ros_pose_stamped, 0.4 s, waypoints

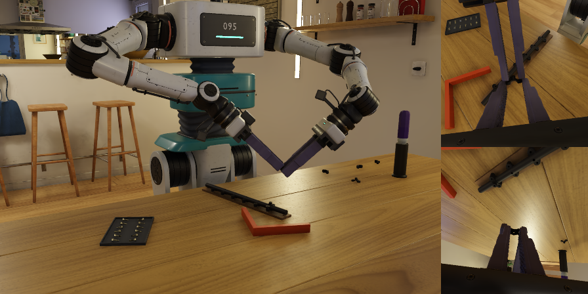R 444 -39 116, 42 59 -69, -83 56 -2, 16. L 459 -19 101, -41 -59 -70, -82 58 -1, 29. Base. Camera 1261 -707 379, -84 51 -20, 52 86 0
right_pose: {position: {x: 0.4437, y: -0.0385, z: 0.1159}, orientation: {x: -0.433, y: 0.810, z: 0.177, w: 0.354}}
right_gripper: {position: 0.0157}
left_pose: {position: {x: 0.4589, y: -0.0190, z: 0.1012}, orientation: {x: 0.422, y: -0.818, z: 0.182, w: 0.345}}
left_gripper: {position: 0.0289}
base: {forward: 0.0000, left: 0.0000, turn_left: 0.000}

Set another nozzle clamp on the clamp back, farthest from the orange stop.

right_pose: {position: {x: 0.4444, y: -0.0388, z: 0.1160}, orientation: {x: -0.433, y: 0.810, z: 0.177, w: 0.354}}
right_gripper: {position: 0.0000}
left_pose: {position: {x: 0.4585, y: -0.0193, z: 0.1013}, orientation: {x: 0.422, y: -0.818, z: 0.182, w: 0.345}}
left_gripper: {position: 0.0429}
